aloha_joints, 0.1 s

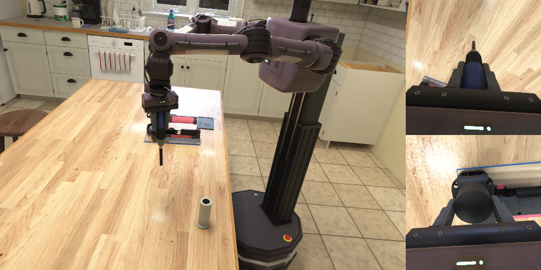R joints 93 31 -111 67 -73 9 53, 590 -234 161, 0 0 -100, -96 28 0, 65. L joints 100 7 -120 29 -85 34 26, 658 193 272, -3 -6 -100, 100 8 -4, 32. Torso joints 781. Base. Camera 833 1038 725, -32 -81 -48, -94 32 9
[1.743, 0.119, -2.100, 0.504, -1.478, 0.597, 0.446, 0.29, 1.617, 0.534, -1.933, 1.164, -1.269, 0.165, 0.929, 0.59, 0.781, 0.000, 0.000, 0.000]

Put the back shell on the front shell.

[1.745, 0.120, -2.098, 0.507, -1.480, 0.595, 0.447, 0.00, 1.589, 0.522, -1.937, 1.140, -1.247, 0.160, 0.921, 0.50, 0.781, 0.000, 0.000, 0.000]
